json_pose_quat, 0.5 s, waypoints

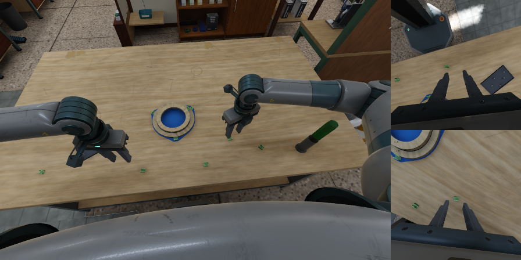R 456 -211 74, -1 0 -100, 36 -93 0, 44. L 364 232 136, -1 1 -100, 13 99 0, 44. Camera 122 -8 702, 50 -6 -86, -11 -99 0
{"right": {"position": [0.456, -0.211, 0.074], "rotation": [0.002, -0.983, -0.184, 0.002], "gripper": 0.044}, "left": {"position": [0.364, 0.232, 0.136], "rotation": [0.003, -0.066, -0.998, -0.003], "gripper": 0.044}}

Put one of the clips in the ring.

{"right": {"position": [0.452, -0.216, 0.060], "rotation": [0.001, -0.981, -0.196, -0.002]}, "left": {"position": [0.348, 0.227, 0.096], "rotation": [-0.001, -0.077, -0.997, 0.000]}}
